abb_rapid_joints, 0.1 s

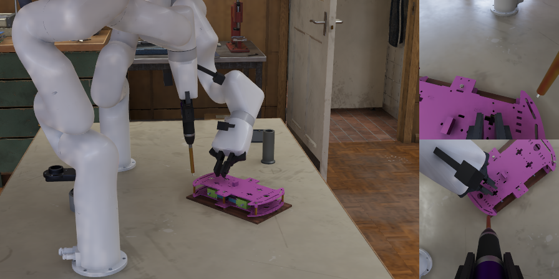R joints 33 -22 21 132 10 60 45, 281 8 270, 7 13 -99, 6 -99 -12, 31. L joints 9 16 12 130 54 61 -141, 380 44 88, -41 -65 -64, -84 54 0, 12. Camera 208 -1636 709, 8 95 -30, 100 -8 0
T_ROB_R: MoveAbsJ [32.6,-22.0,21.2,132.5,10.0,60.4,45.3], vmax, fine, tool0;
T_ROB_R: g_MoveTo 31.0;
T_ROB_L: MoveAbsJ [9.1,16.3,11.9,130.5,54.1,61.2,-141.1], vmax, fine, tool0;
T_ROB_L: g_MoveTo 12.0;

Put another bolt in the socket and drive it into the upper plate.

T_ROB_R: MoveAbsJ [32.6,-21.7,21.2,132.9,9.9,59.7,45.2], vmax, fine, tool0;
T_ROB_R: g_MoveTo 19.1;
T_ROB_L: MoveAbsJ [9.0,16.9,11.9,130.3,54.3,60.8,-141.6], vmax, fine, tool0;
